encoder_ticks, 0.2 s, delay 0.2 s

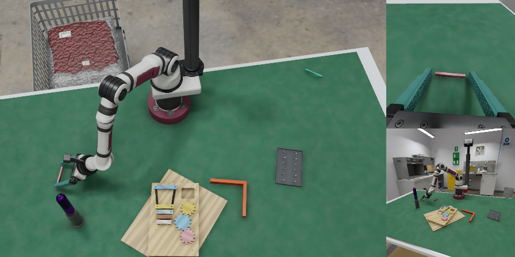R joints 40 55 106 -111 52 -40, 243 -430 29, -21 -74 -64, -96 27 0, 80. Camera 978 -49 1504, -50 7 -87, 16 99 -1
2505,2671,3252,784,2641,1594,80

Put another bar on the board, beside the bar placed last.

2504,2691,3243,771,2642,1610,80
